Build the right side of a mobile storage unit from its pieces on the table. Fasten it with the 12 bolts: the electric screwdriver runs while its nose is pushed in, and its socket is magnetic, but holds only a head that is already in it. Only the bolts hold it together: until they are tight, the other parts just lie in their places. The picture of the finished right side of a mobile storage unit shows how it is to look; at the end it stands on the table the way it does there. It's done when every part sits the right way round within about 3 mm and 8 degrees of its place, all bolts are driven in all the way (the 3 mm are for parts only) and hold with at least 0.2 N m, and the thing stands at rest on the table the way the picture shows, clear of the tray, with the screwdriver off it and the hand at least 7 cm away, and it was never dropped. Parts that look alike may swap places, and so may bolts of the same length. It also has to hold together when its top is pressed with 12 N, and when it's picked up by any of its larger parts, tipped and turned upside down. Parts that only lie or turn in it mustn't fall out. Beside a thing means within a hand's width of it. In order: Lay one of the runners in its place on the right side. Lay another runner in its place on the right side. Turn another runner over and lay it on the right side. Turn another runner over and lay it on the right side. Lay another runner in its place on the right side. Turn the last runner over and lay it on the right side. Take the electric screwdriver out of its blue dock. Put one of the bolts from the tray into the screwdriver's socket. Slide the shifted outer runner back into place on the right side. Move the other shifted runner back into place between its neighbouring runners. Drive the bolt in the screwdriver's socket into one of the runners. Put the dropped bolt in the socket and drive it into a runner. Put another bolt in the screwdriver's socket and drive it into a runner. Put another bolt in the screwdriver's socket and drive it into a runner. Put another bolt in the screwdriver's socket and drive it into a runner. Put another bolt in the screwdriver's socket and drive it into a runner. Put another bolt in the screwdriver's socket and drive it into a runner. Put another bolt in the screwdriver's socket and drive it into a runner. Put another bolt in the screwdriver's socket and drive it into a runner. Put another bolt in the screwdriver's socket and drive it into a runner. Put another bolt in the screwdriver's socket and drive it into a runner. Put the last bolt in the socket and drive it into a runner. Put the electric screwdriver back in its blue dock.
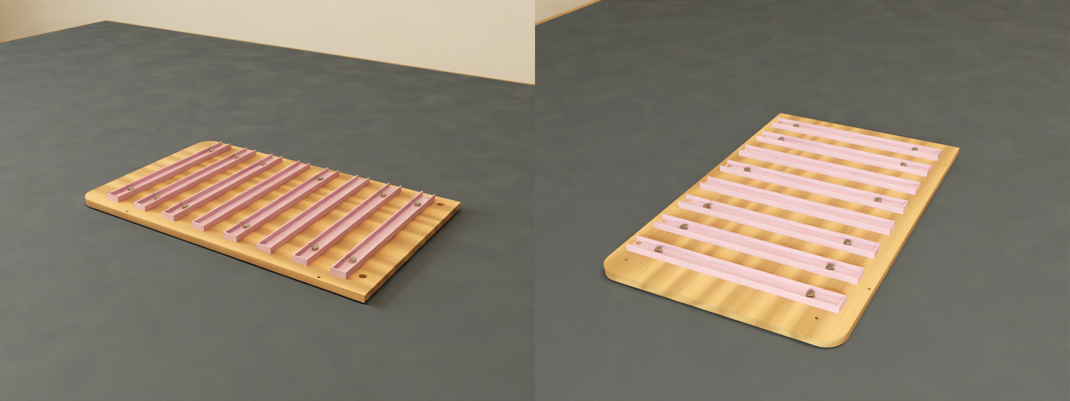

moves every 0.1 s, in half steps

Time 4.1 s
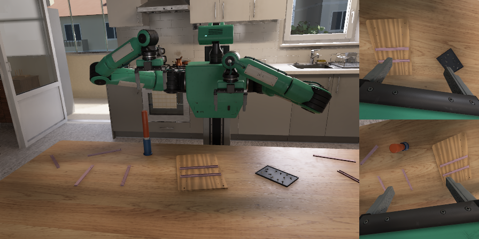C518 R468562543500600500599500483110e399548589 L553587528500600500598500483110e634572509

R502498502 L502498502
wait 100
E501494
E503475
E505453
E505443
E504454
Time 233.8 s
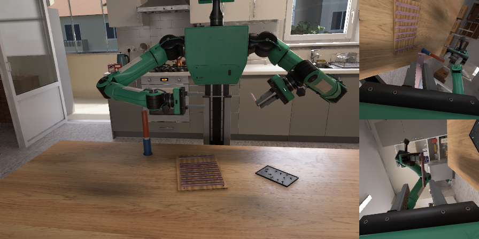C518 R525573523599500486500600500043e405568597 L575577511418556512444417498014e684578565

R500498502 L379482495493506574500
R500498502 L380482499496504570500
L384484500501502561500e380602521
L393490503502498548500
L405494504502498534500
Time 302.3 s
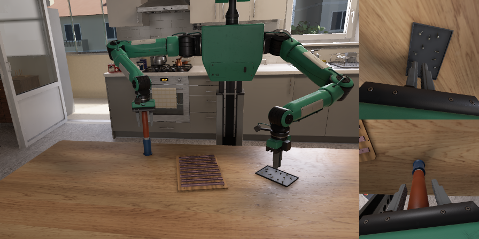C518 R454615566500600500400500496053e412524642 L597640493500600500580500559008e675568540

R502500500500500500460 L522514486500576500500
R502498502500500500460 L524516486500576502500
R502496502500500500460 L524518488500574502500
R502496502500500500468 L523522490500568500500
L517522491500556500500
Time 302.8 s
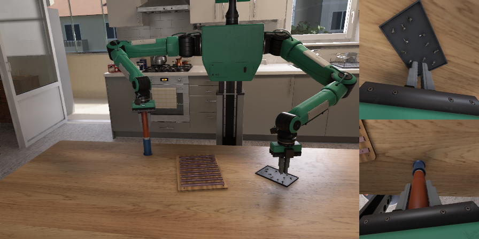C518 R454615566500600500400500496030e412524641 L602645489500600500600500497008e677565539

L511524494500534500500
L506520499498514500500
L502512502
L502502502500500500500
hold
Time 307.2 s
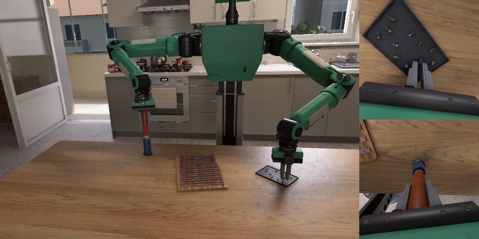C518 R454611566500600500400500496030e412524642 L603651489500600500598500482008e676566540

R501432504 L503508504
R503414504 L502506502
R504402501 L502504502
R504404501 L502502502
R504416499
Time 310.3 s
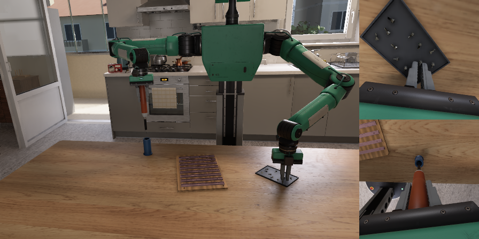C518 R454582566500600500400500497030e412521649 L604652489500600500598500482008e676566540

L502500502500500500492
hold
hold
hold
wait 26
R502492502 L502494502
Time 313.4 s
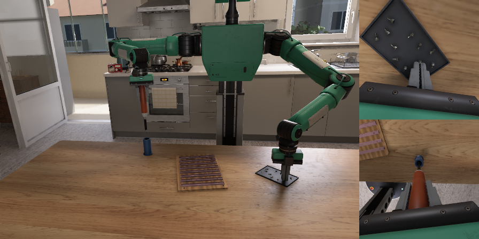C518 R454582566500600500400500497030e412521649 L604652489500600500598500482002e676566540

R502482502 L502482502498498500500
R508468499 L500466502498488500500
R521450494 L494446509500468502500
R542442485e498480456 L485436517501448504500
R568454470 L474440525502436510500e514504510
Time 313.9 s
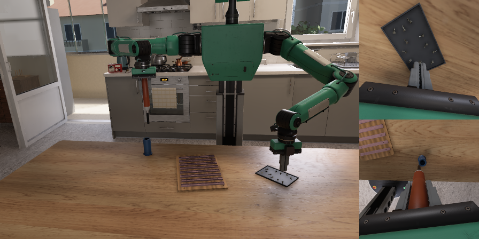C518 R459572563500600500400500497030e412520645 L601640491498600499600502509002e679563540

R590470458e504468396 L463456533501432520500
R600486454 L458474536506432532500
R603488451e519464379 L455478534507434539500
R604494453500500500500 L458488538510436545500
R601492452 L458488536513438549500
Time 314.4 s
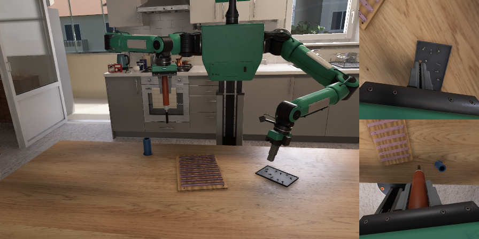C518 R485570550500600501400500497030e416512616 L590634500468595496572527564002e686569548

R600494454500500500500e544478383 L458494536517442550500
R598494456 L456498536523444551500
R598492454500500500500 L454500539527448552500
R599490452e565480395 L452498537530452554500
R598490454 L450498537532458555500
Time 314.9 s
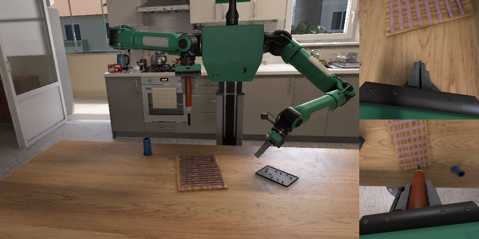C518 R511569538500600501400500497030e429507586 L578634509431572492518528594002e693581562

R596490455 L445496534535462559500
R598492454 L436496531537466561500
R598498454 L428496529535474559500
R598508456e586498422 L418496520522486557500
R594522457 L421498510509494549500
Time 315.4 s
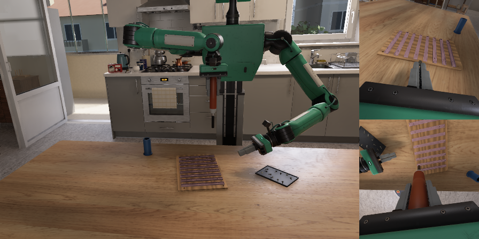C518 R537569525500600501400500496030e450505564 L559633515405531489489501599002e685598578

R581544463 L438500503502496532500
R566564470 L460500501498498514500
R548572475 L482498499
R535568482
R521552490
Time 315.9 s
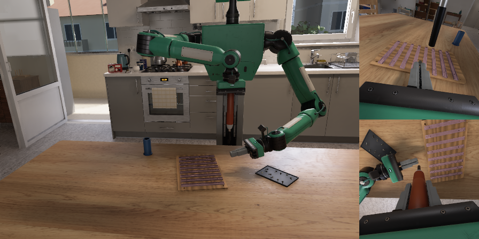C518 R552586518500600501400500496030e466513552 L552634515403521488488500599002e674606583

R508532497
R500512500
hold
R498496502
hold
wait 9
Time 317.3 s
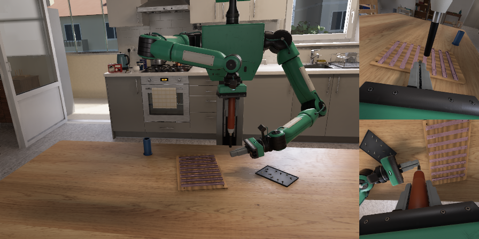C518 R552589517500600501400500496030e468516551 L552634515403521488488500599002e674606583

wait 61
R502504498
R502514489
R502520489 L498498502
R501516494
R500512500 L498496502
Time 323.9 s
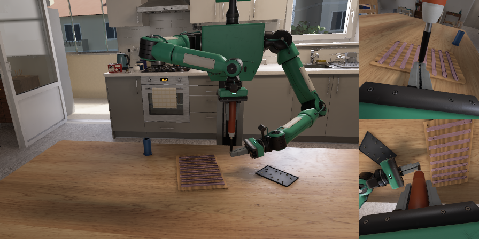C518 R553593515500600501400500497030e469518550 L552634515403521488488500599002e674606583

R500510502
R500510502
R498514502
R498512502 L498492502499500508500
L496492501497500517500
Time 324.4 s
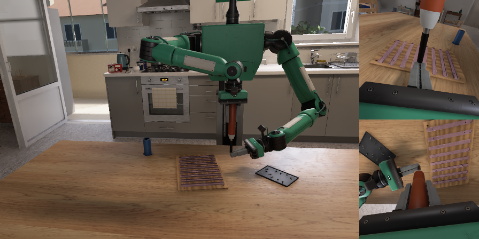C518 R553595515499600501400500496030e470519550 L552635515403522488488500599001e673606584

L494492501496500525500
L496492503497500527500
L496492503498498521500
hold
R499502504 L498494502500500498500
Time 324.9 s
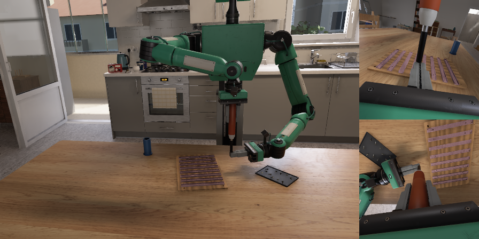C518 R553595515500600501400500496029e470519550 L552634515401503487487500599001e665613593

R501498504 L500494500501500484500
R501498504 L502496502503500483500
Re504498499 L502496502
L500496502500500498500e505502491
hold
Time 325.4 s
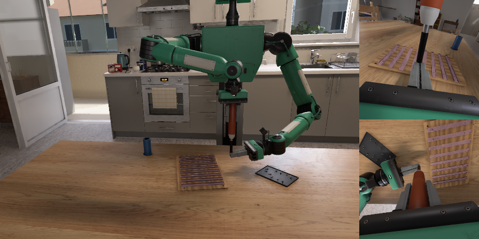C518 R553595515499600501400499496030e470518550 L552635515402513487487500599001e670611588

hold
L499498504
hold
hold
R499506504
R499512504
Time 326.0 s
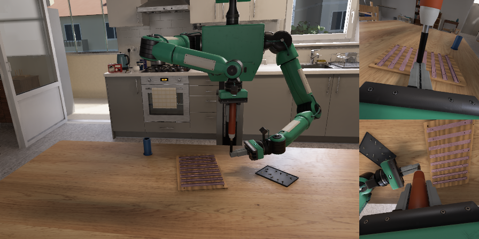C518 R553595515500600501400500496030e470518550 L552634515402513487487500599001e670610588

R499512504 L498494502499500508500
R499508504 L496494501498500514500
L494492501498500521500
L494492503498500521500
L496492503497500517500
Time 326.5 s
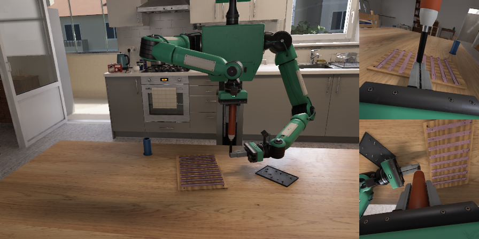C518 R553595515499600500400499496030e470518550 L551634515401502488488500599002e664613592

hold
R499502504 L500496500502500489500
R501496506 L504496499502500475500
L506498501502500479500
hold
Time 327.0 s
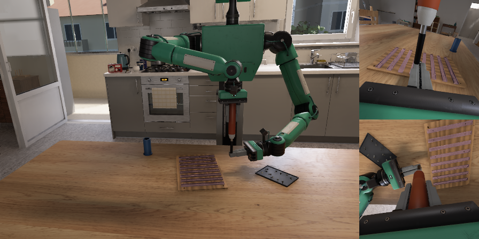C518 R553595515500600499400500496029e469518550 L551634515401510488488500599002e668611589

hold
R497500507
hold
hold
hold
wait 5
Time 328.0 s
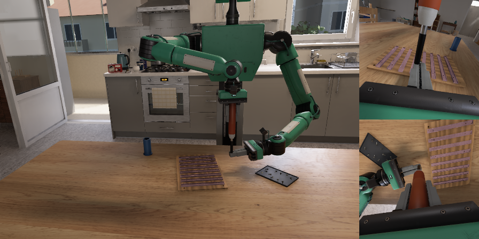C518 R553595515501600499400501497029e469518551 L551634515401511488488500599002e669611588

L502498500500498500514
L502498500500498500512
hold
hold
hold
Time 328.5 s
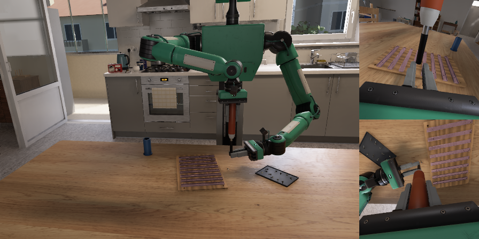C518 R553595515500600501400500497029e470518550 L552634515401511488488500599014e669610588

hold
R497498505 L503498504498500500500
R488490510 L515496503497500496500
R471484517 L531496505494502491495
R447486534 L546500498479506473500
